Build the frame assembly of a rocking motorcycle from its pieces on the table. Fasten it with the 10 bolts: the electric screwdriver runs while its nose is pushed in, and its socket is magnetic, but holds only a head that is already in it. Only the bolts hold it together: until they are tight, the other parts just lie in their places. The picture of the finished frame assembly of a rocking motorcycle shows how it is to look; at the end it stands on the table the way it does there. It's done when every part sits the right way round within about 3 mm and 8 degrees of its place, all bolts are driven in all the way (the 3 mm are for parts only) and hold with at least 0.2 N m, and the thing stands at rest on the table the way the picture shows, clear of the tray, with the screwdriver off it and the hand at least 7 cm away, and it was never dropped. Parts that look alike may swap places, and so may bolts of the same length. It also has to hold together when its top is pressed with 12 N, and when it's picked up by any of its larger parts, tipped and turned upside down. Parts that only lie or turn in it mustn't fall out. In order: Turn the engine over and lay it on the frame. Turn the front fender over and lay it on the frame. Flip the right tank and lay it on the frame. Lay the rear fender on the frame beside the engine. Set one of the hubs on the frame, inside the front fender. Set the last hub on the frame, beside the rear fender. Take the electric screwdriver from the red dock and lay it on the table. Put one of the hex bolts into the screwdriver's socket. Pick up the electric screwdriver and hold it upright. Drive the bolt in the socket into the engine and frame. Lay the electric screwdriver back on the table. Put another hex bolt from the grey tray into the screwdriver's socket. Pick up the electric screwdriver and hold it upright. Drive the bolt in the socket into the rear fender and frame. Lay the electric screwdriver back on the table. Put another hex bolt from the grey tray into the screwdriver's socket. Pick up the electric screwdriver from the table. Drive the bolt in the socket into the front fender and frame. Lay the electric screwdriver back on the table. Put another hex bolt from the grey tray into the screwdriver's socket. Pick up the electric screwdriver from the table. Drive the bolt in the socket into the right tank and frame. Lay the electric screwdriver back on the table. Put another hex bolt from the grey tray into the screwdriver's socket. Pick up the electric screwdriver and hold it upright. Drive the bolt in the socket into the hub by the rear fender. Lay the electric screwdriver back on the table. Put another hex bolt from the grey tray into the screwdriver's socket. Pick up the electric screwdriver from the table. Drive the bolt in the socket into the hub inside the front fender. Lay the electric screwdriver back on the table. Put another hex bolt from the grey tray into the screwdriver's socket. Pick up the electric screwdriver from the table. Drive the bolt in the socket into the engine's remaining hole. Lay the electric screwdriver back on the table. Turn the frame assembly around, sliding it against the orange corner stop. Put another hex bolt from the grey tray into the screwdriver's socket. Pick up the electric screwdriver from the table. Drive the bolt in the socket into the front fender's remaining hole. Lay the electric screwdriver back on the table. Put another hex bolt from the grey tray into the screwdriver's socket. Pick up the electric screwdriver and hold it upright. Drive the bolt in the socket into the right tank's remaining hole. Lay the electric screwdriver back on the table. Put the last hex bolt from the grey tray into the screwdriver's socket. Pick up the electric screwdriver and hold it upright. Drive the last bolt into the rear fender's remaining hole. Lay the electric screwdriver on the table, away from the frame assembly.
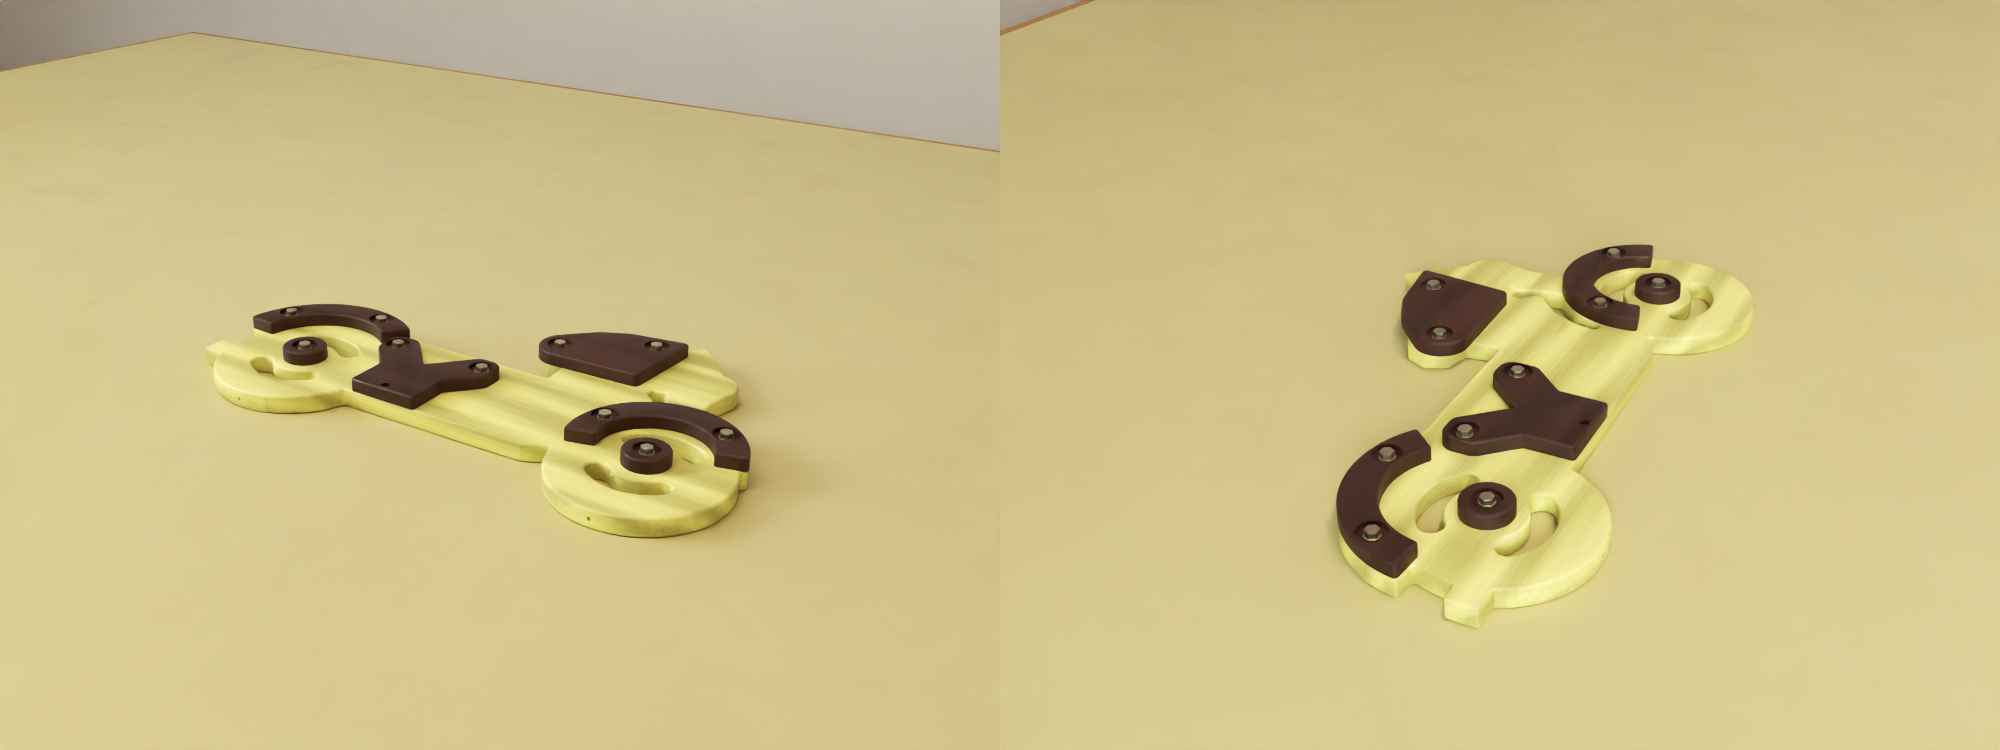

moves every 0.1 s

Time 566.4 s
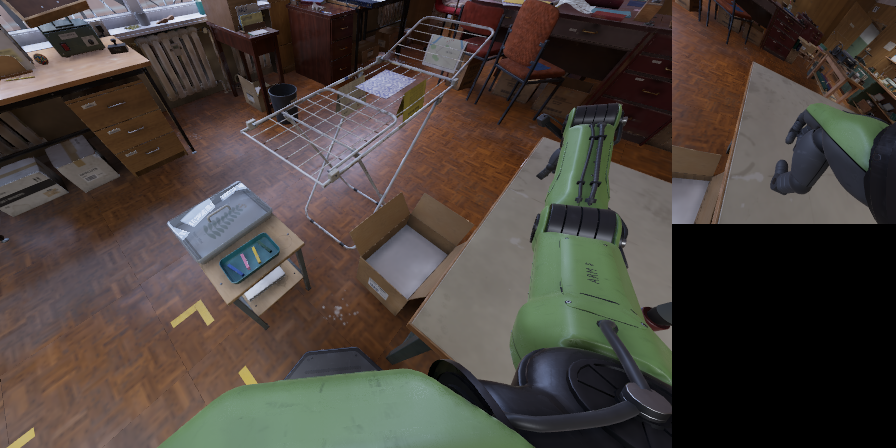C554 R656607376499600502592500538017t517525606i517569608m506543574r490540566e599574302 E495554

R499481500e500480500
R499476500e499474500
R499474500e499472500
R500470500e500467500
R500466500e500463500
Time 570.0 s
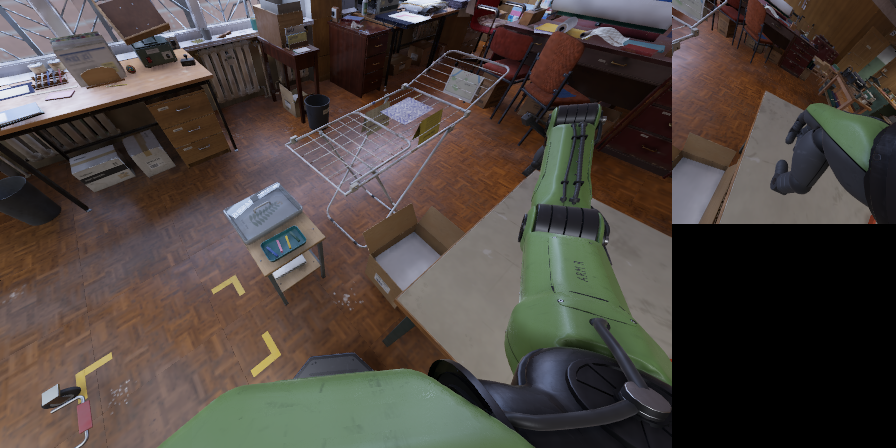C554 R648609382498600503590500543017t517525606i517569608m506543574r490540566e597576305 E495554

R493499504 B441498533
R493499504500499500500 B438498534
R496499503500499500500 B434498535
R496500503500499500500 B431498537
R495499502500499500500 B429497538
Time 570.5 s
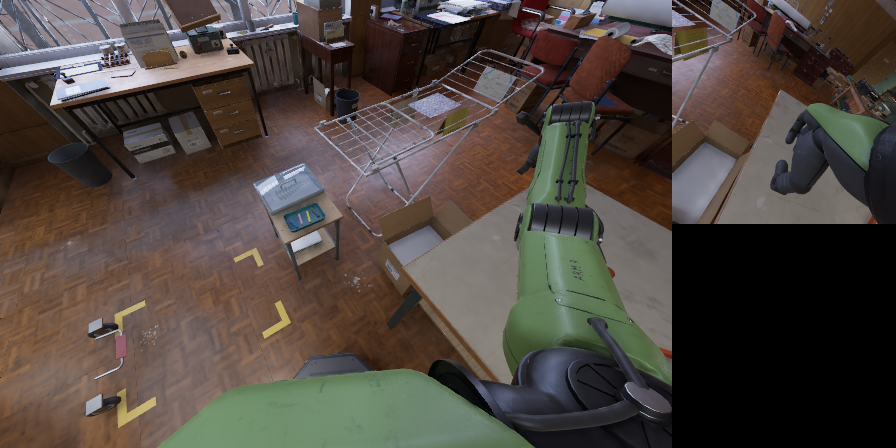C554 R645609384498600504589500545017t517525606i517569608m506543574r490540566e595576307 E495554

R495500503500499500500 B427497540
R495500503 B426497541
R498500502500500500500 B424497540
R498500501 B423497542
R499499501500499500500 B422497542
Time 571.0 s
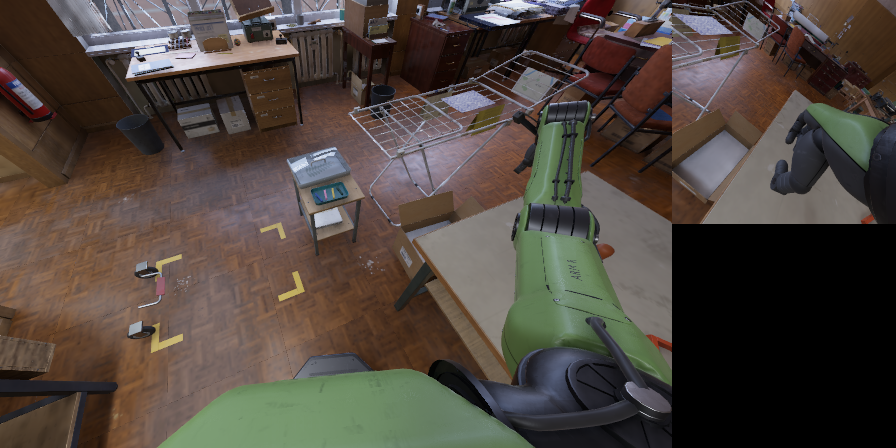C554 R644609385498600504589500546017t517525606i517569608m506543574r490540566e595577307 E495554

R498499501 B422497542
B423497542
R500501501 B423497542
B424497542
R501500500 B425497540
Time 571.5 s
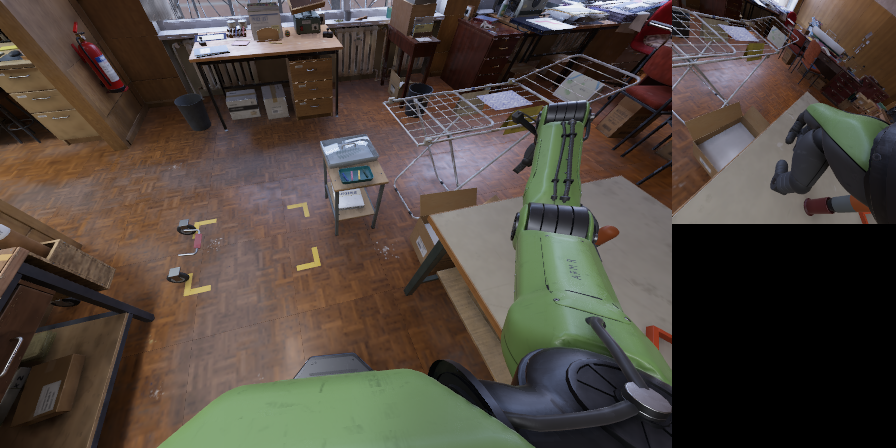C554 R643609385498600504588500547017t517525606i517569608m506543574r490540566e595577308 E495554

R502500499500501500500 B427497540
R503500498 B429497538
R504500498 B432497537
R505500498500501500500 B434497535
R505500498500501500500 B437497533
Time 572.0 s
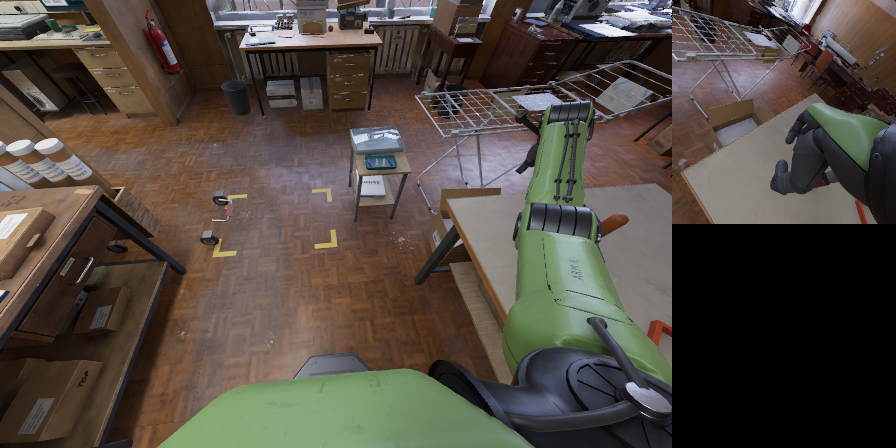C554 R645609384498600504589500546017t517525606i517569608m506543574r490540566e594576305 E495554

R505500497 B441498530
R506500496499501500500 B444498529
R507500496 B448498527
R504501498500501500500 B452498526
R505500497 B457499522
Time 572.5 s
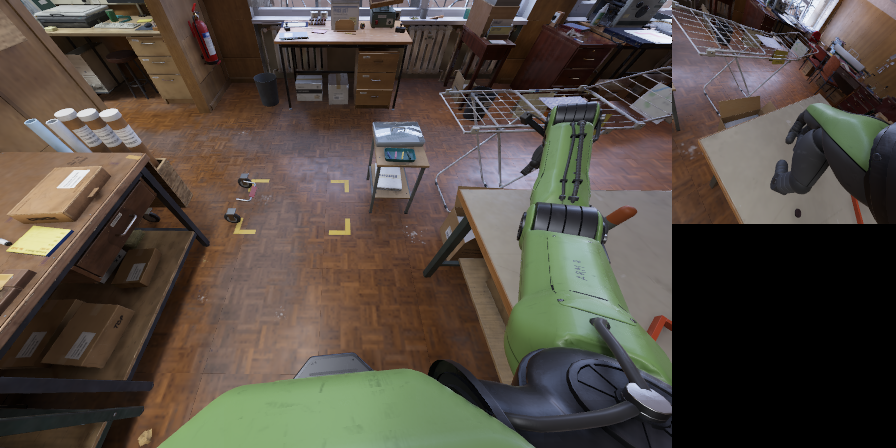C554 R648609382498600504590500544017t517525606i517569608m506543574r490540566e596575306 E495554

R506501496500502500500 B461499520
R508500495 B466499518
R507501496500501500500 B471499515
R507500496499501499500 B476499511
R508500494499502499500 B481499508
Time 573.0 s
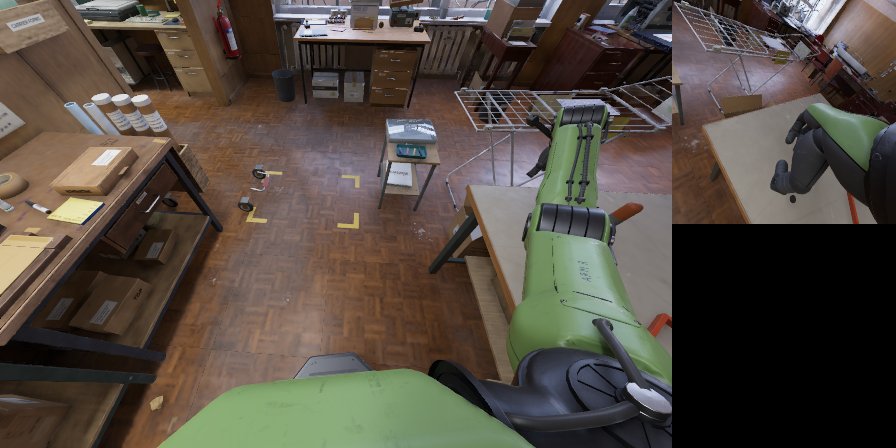C554 R652609380499600503591500541017t517525606i517569608m506543574r490540566e597575304 E495554

R509500494 B487499506
R508501495500502500500 B492499504
R506501496 B497499502
R506500496499501500500 B500499498
R509500493499502500500 B501499491
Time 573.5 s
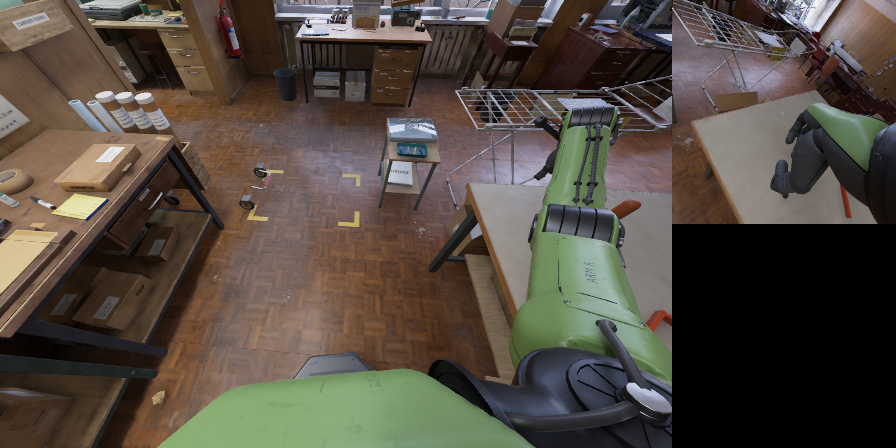C554 R656609377499600502592500539017t517525606i517569608m506543574r490540566e598574302 E495554

R513499490499503500500 B500499484
R517499486499504500500 B500499477
R519499485499504499500 B500499469
R519499485499504499500 B500499463
R519500485499504500500 B500499456
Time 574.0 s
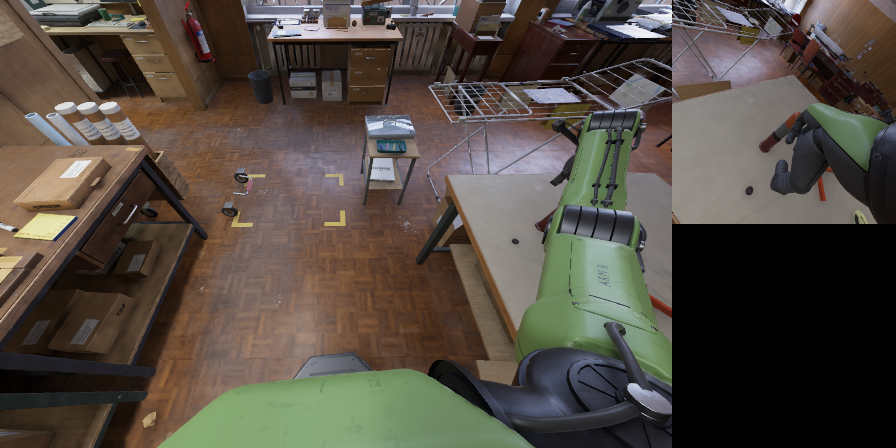C554 R665609370500600500595500532017t517525606i517569608m506543574r490540566e601572301 E495554

R518499485499504500500 B500499450
R517499485499503500500 B500499444
R515499486499503500500 B500499440
R514499487500503500500 B499499435
R514500488500503500500 B499499430
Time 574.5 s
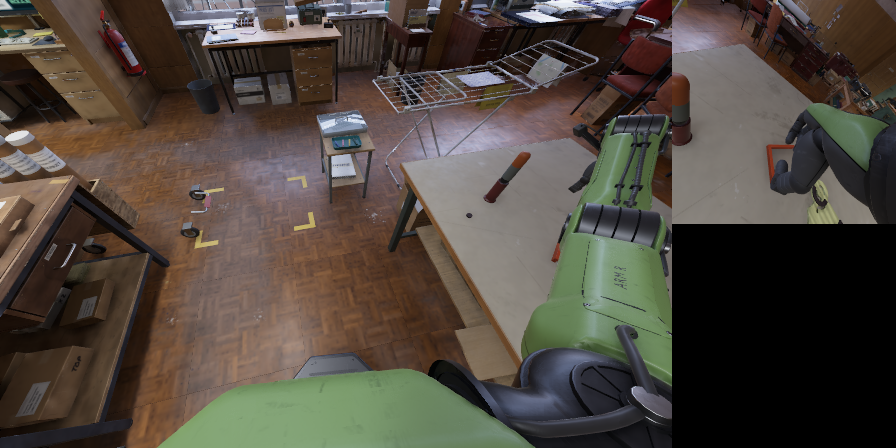C554 R673608362499600499596501527017t517525606i517569608m506543574r490540566e603569300 E495554

R513500487500502500500 B499499425
R513499487500502500500 B500499422
R511499489500502500500 B499499419
R508499491500502500500 B499499417
R506500492 B499499414
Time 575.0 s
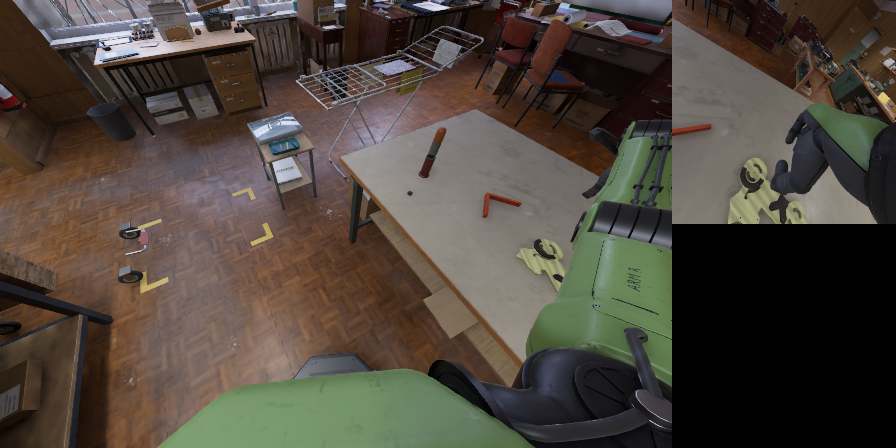C554 R679609357499600498597501523017t517525606i517569608m506543574r490540566e607566296 E495554

R507499492500501500500 B499499413
R505500494 B499499412
R503500496500501500500 B499499411
R502499497 B499499411
B499499413
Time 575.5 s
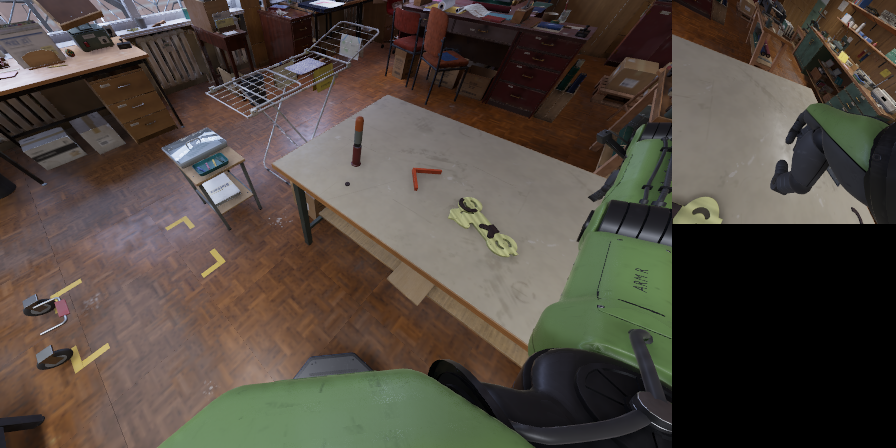C554 R681609355499600498598502522017t517525606i517569608m506543574r490540566e606565298 E495554

R499499501 B499499413
R497500502 B499499415
R496500504500499500500 B498499417
R495499505 B498499420
R493499506500499500500 B499498423
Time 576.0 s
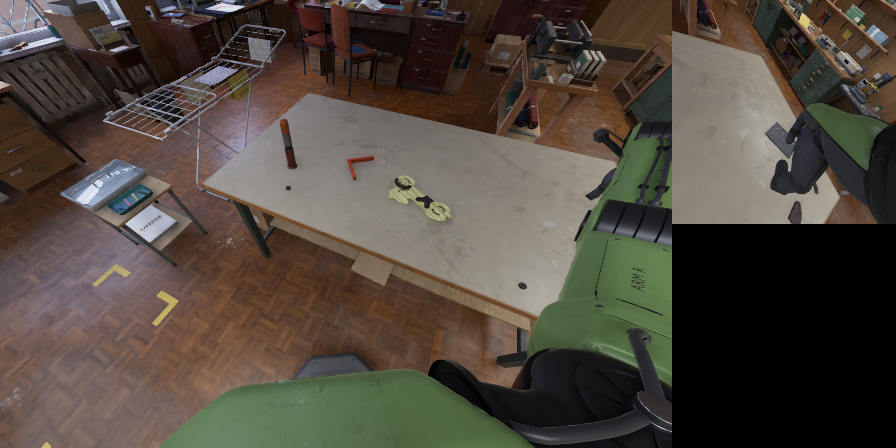C554 R680608356499600498597502523017t517525606i517569608m506543574r490540566e606565299 E495554

R493499507500499500500 B499498427
R490500510500498500500 B499498433
R487500512500498499500 B498498437
R487500511500498499500 B498498442
R487500512501498500500 B498498446
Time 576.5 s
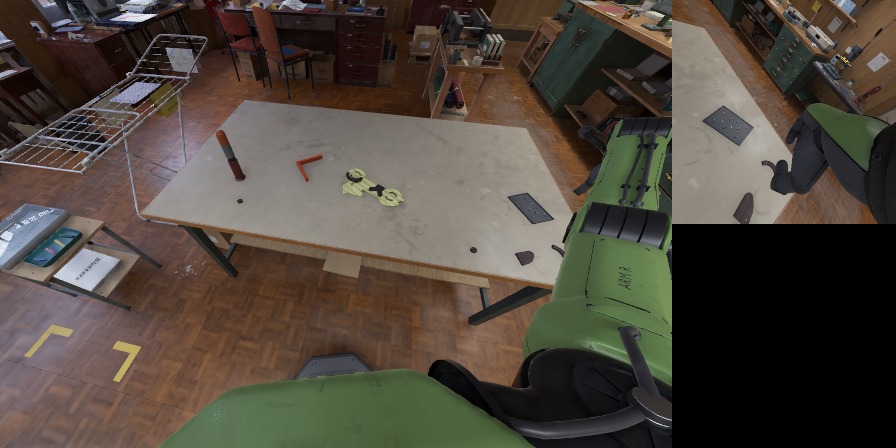C554 R674609362499600499596501526017t517525606i517569608m506543574r490540566e605568299 E495554

R488499511501498500500 B499498452
R486499513501497500500 B499498458
R483500514500496499500 B498498466
R481500515500496499500 B498498472
R482500514501497500500 B499498478
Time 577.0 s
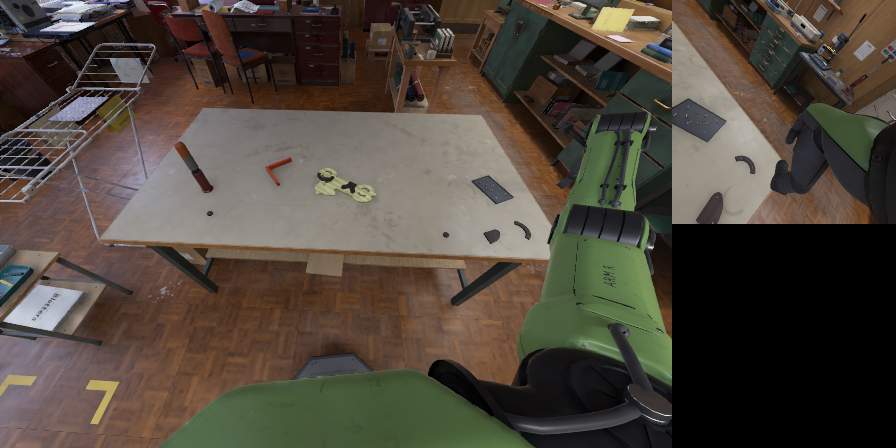C554 R666608369500600500595500532017t517525606i517569608m506543574r490540566e602571300 E495554

R483500514501497501500 B499498484
R482500515501496500500 B499498492
R481500515501496500500
R483500513501497500500
R488500509501497500500
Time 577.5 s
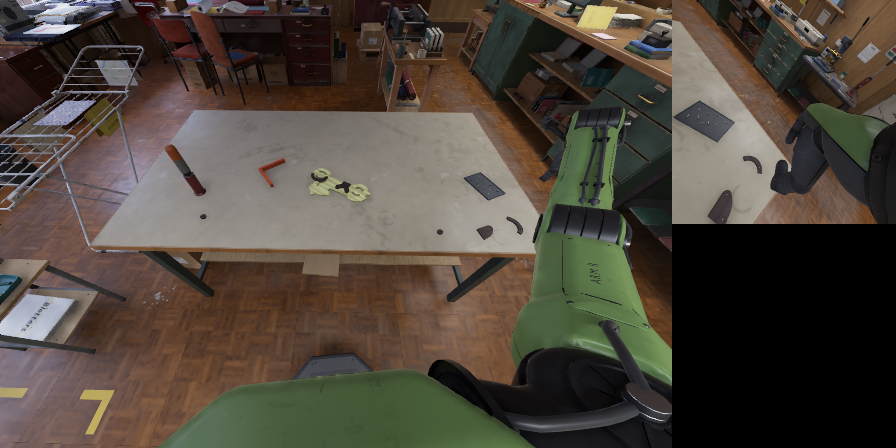C554 R658609375500600502593500537017t517525606i517569608m506543574r490540566e600573301 E495554

R493500505
R497500502
hold
hold
hold
hold
hold
B500500500
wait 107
R499501500t500497500i500503500
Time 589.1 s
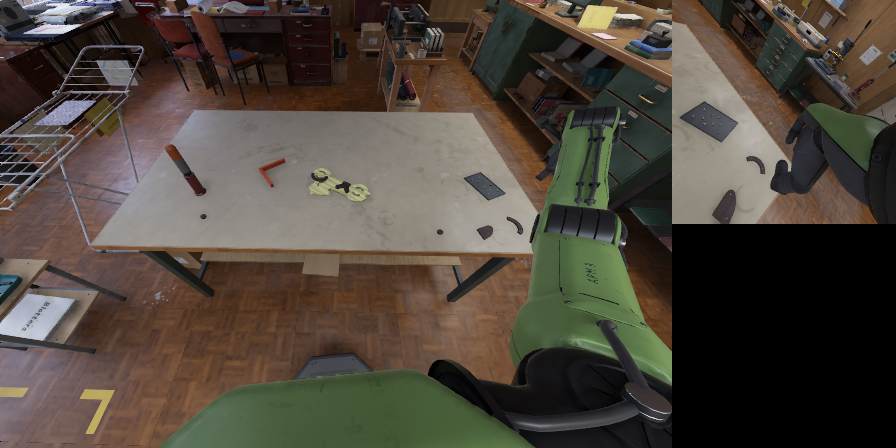C554 R656609376500600502592500538017t517525606i517569608m506543574r490540566e599574302 E495554

R492507504500497498500t498492501i499509500
R483514508499494496500t498492501
R473522510499490494500
R467528510499488494500t500498500
R462533507498487494500t501499500
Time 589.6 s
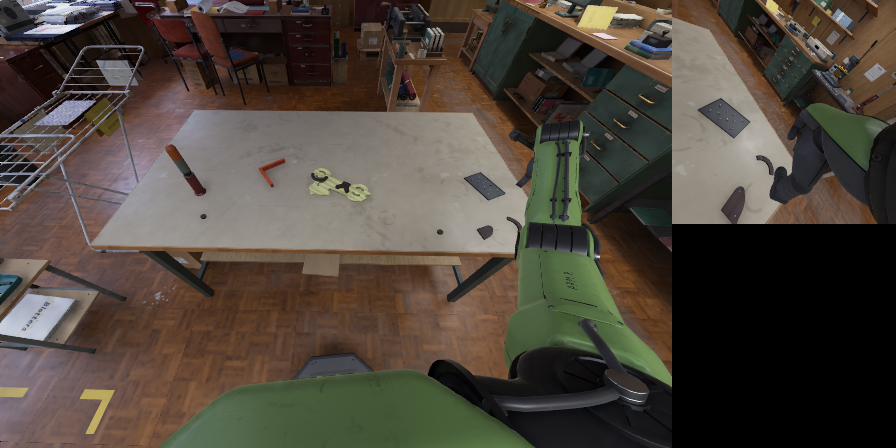C554 R647617380507600501586493550030t515516607i516578608m506543574r490540566e596585299 E495554

R460533504499487495500
R459533501499487496500
R458533498499487497500
R458532495500488498500
R457531492500488499500
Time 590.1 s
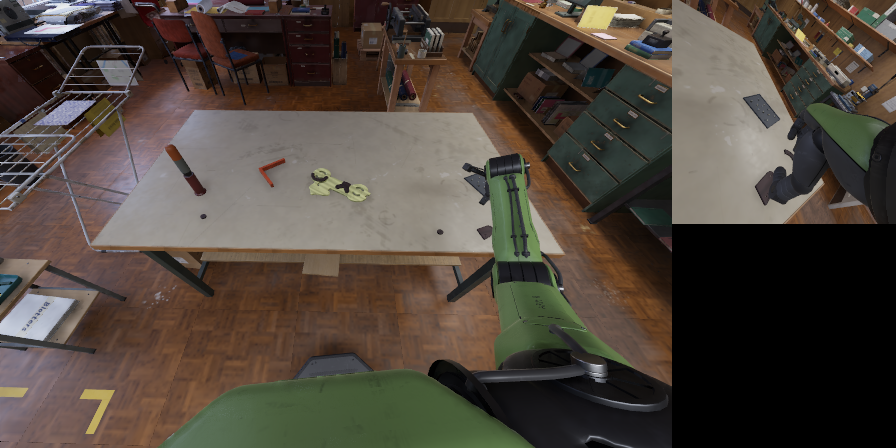C554 R626634379514599502572488569030t516516607i516578608m506543574r490540566e591602289 E495554

R457530488500489500500
R458530485500489500500
R458529483500489501500
R458526481500490502500
R458524478500491502500
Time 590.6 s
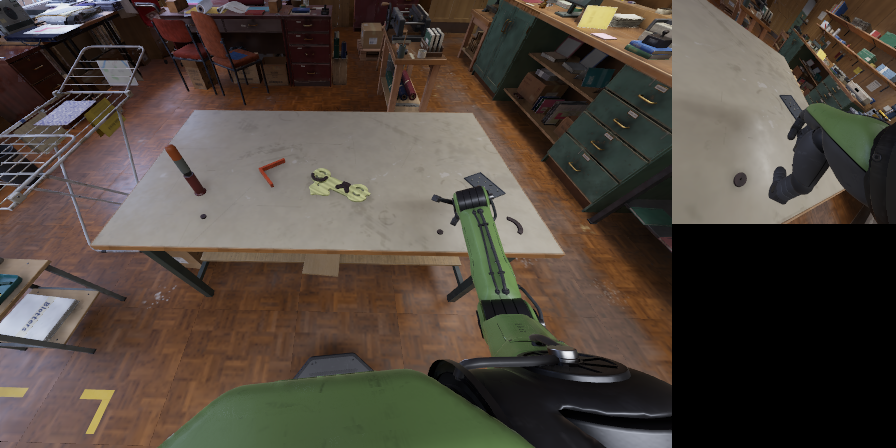C554 R604649371513599505557488581030t516516607i516578608m506543574r490540566e586615275 E495554

R459522476500491502500
R459521473500491503500
R459519471500491503500
R460517469500492504500
R462513469500492504500
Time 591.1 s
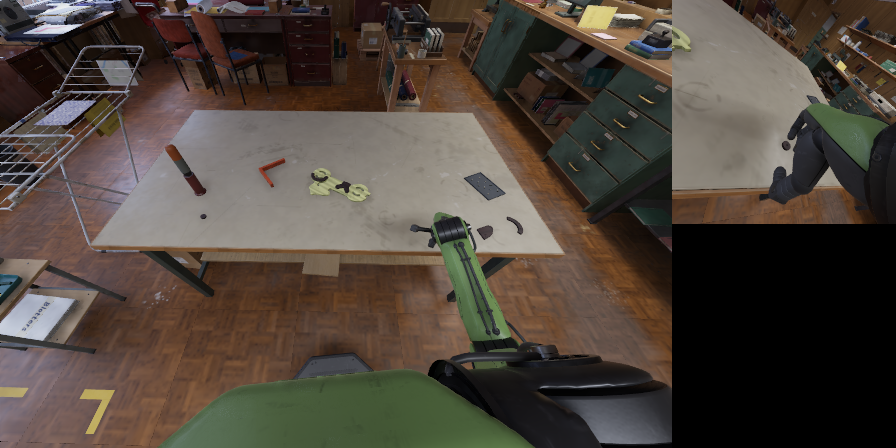C554 R584659356507599507543490590030t516516607i516578608m506543574r490540566e581623258 E495554

R467510472500494504500
R473507476501495503500
R484505485500497502500
R493503494500499501500
hold
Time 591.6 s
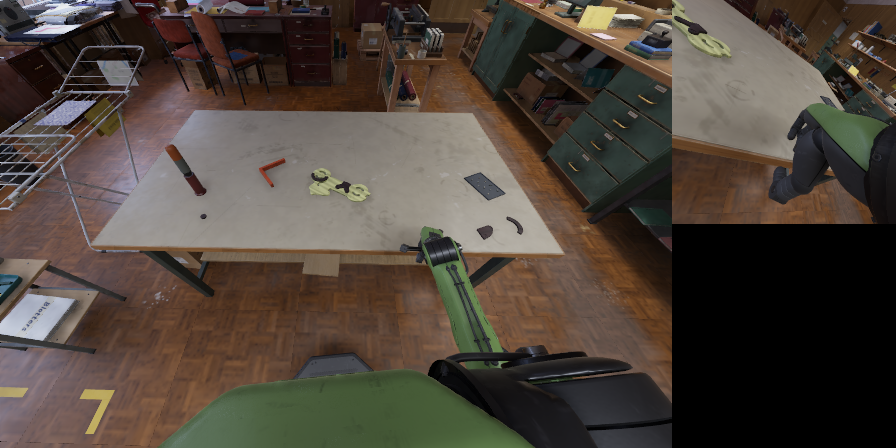C554 R573662346503600508537491593030t516516607i516578608m506543574r490540566e578626247 E495554

hold
hold
hold
hold
R499500501 B500500503
R497499502500499500500 B500500509
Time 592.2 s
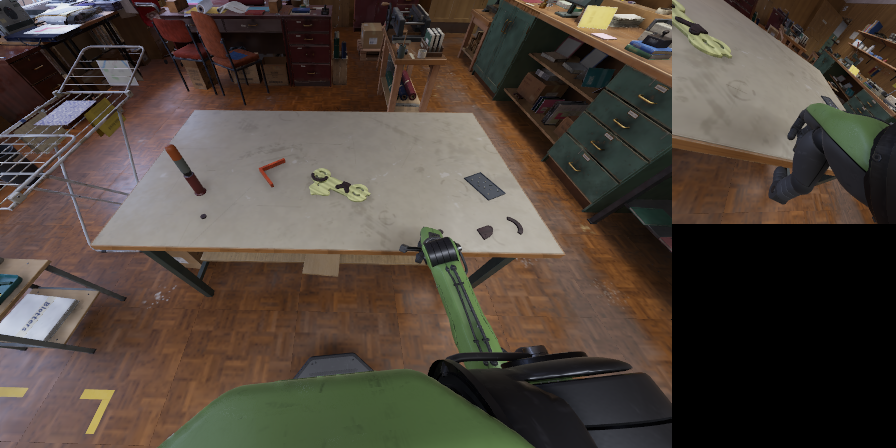C554 R573662346502600508537492593030t516516607i516578608m506543574r490540566e578626247 E495554

R492499504500498500500 B500500516
R488499506500497500500 B500500524
R487500508500496500500 B500500531
R486500508500496500500 B500500538
R486500507500497501500 B500500543
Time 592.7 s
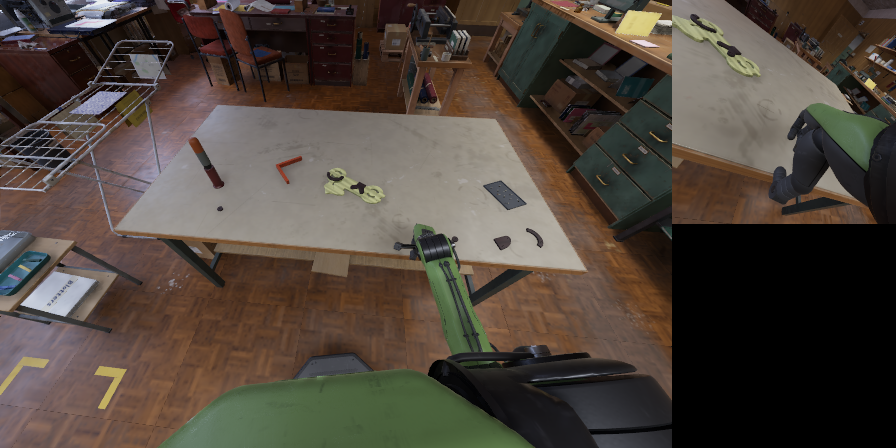C554 R567662349501600508532492595030t516516607i516578608m506543574r490540566e573628250 E495554

R487499507500497501500 B500500549
R488499506500497500500 B500500555
R487500506500497500500 B500500561
R487500506500497501500 B500500566
R488500505500497500500 B500500570
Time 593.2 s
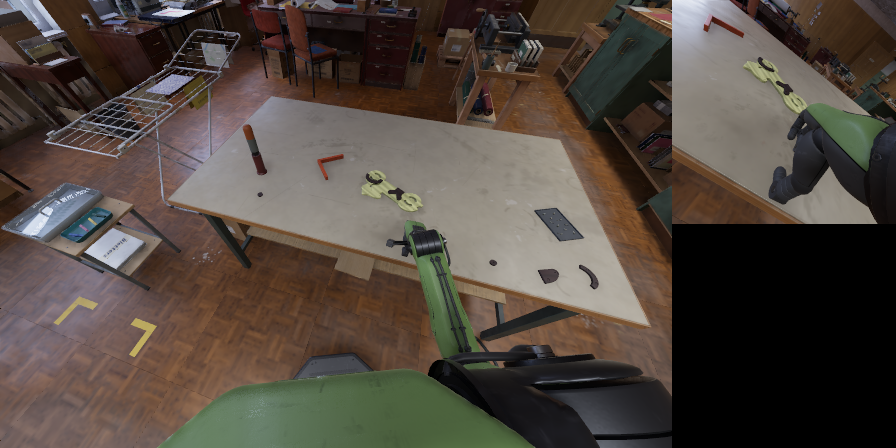C554 R561662352499600508527492596030t516516607i516578608m506543574r490540566e567629253 E495554

R489500504500497500500 B500500574
R490500504500497500500 B500500579
R491499504 B500500581
R492499503500498501500 B500500584
R494500502 B500500586
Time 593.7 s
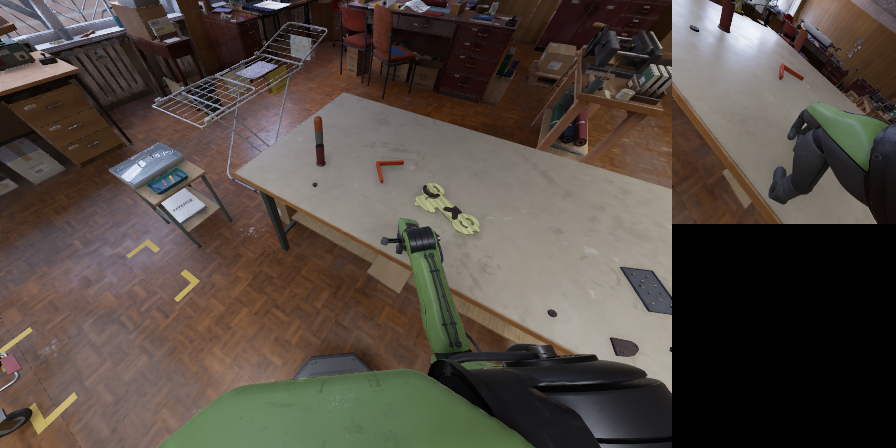C554 R556662354499600508522493597030t516516607i516578608m506543574r490540566e563630255 E495554

R495500502500499500500 B500500587
R496500501500499500500 B500500588
R497500501 B500500589
R498500500 B500500588
B500500586
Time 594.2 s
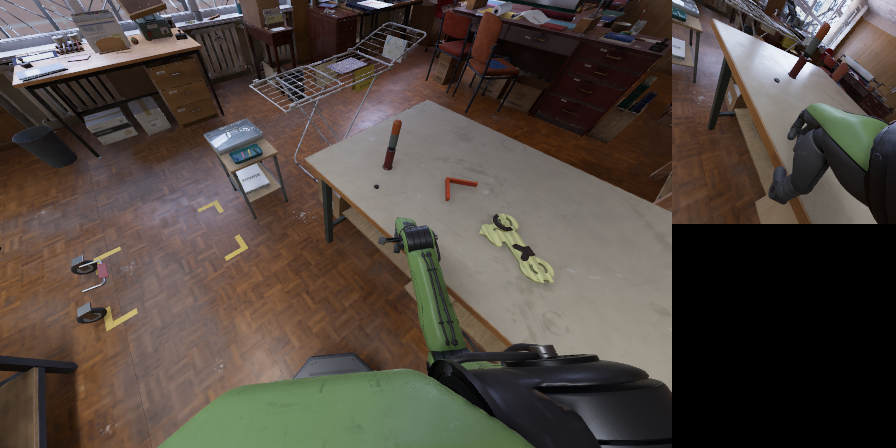C554 R554662355498600508521493598030t516516607i516578608m506543574r490540566e562630256 E495554

R501500499 B500500585
R502500499 B500500584
R503500499500501500500 B500500581
R504500498 B500500578
R506500497500502500500 B500500573
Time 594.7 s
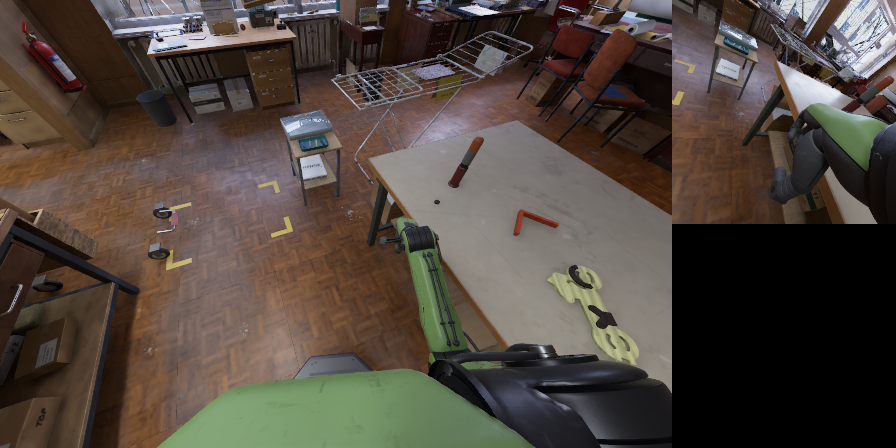C554 R556662354499600508522493597030t516516607i516578608m506543574r490540566e563630255 E495554

R507500497 B500500569
R508500496500502500500 B500500564
R509500496500502499500 B500500560
R510499496500503499500 B500500554
R511499495500503500500 B500500548
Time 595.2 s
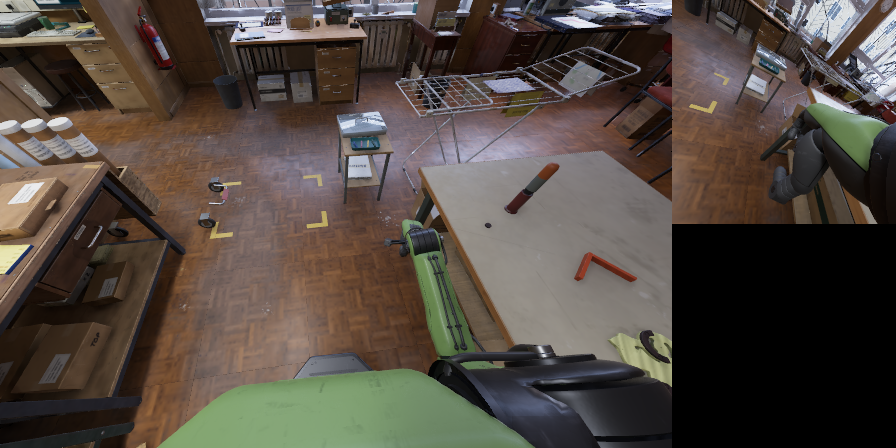C554 R560662353500600508525493596030t516516607i516578608m506543574r490540566e566630254 E495554

R512500494500503500500 B500500541
R512501493500503499500 B500500535
R513500494500503499500 B500500528
R513500494500504500500 B500500521
R513500493500504500500 B500500514
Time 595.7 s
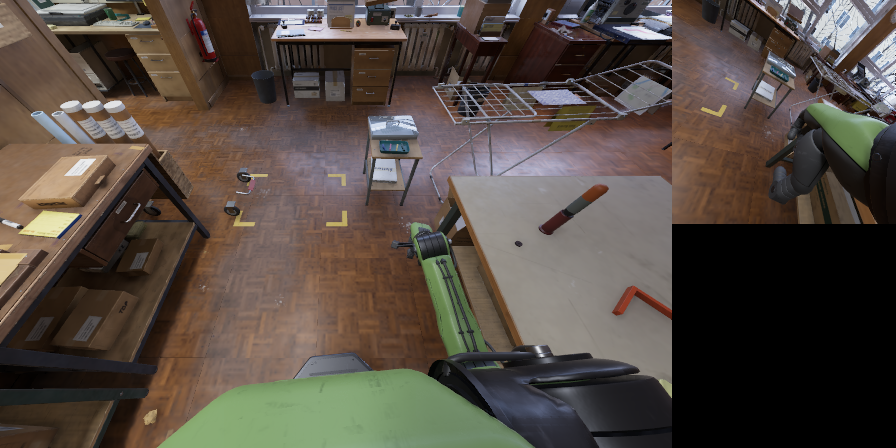C554 R566662349501600508531492595030t516516607i516578608m506543574r490540566e572628251 E495554

R514500492501504499500
R514500492501503499500 B498500502
R512500493500503499500 B494500500
R508500495 B487500499
R504499497500501500500 B480500499
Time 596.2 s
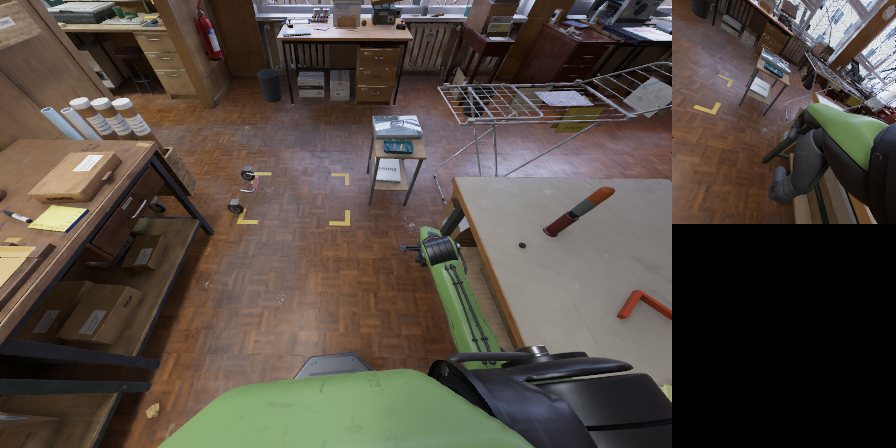C554 R573662346502600508536492593030t516516607i516578608m506543574r490540566e578626247 E495554

B473500500
R500499498 B467500500
B461500500
B455500500
B450500500
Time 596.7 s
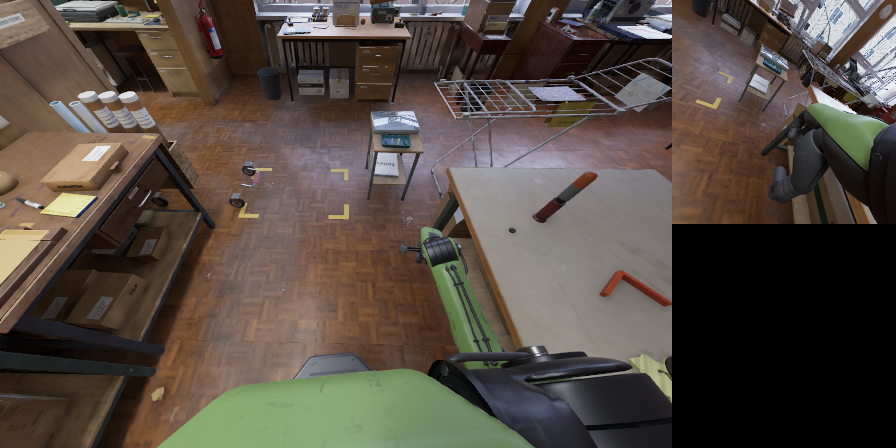C554 R573662346502600508537492593030t516516607i516578608m506543574r490540566e578626247 E495554

B445500500
B441500500
B437500500
B433500500
B430500500
